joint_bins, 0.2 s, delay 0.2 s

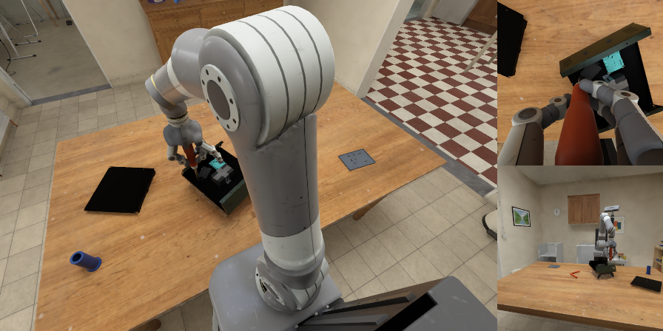R joints -18 11 -6 111 -17 67 89, 515 108 213, 0 0 -100, -10 -100 0, 18, tips 0 -22 175, 30 7 177, 0 19 177, -30 94 176. Torso joints 672. Base. Camera 8 125 775, 56 -26 -79, -42 -91 0

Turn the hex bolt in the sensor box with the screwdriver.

133 128 133 128 127 128 83 5 128 128 128 128 128 128 128 128 128 128 128 128 128 128 128 128
